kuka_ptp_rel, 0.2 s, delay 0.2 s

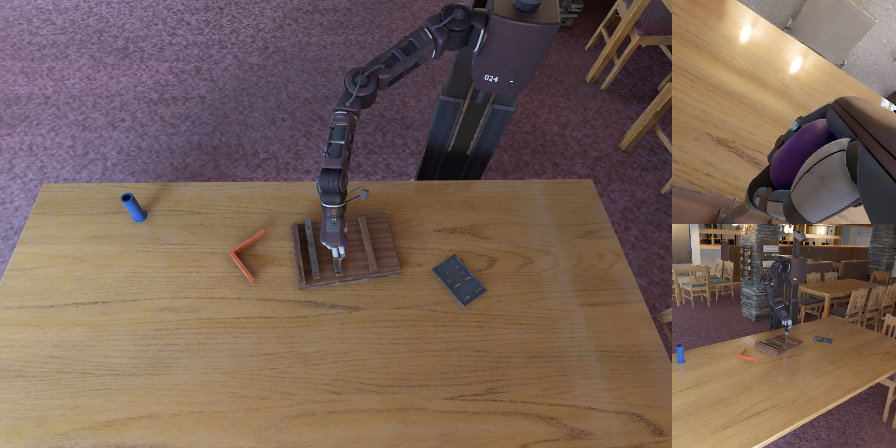R joints 72 49 -92 51 107 -34 -10, 622 -346 172, -1 16 -99, 100 8 0, 20, tips 15 22 104, 20 53 104, 6 56 104, -8 36 47, -18 35 43. Torso joints 756. Base. Camera 1159 -260 1180, -52 -10 -85, -22 98 2

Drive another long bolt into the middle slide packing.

PTP_REL {A1 0.90, A2 0.97, A3 0.61, A4 1.17, A5 0.01, A6 -0.73, A7 -0.39}
GRIP(4.6)
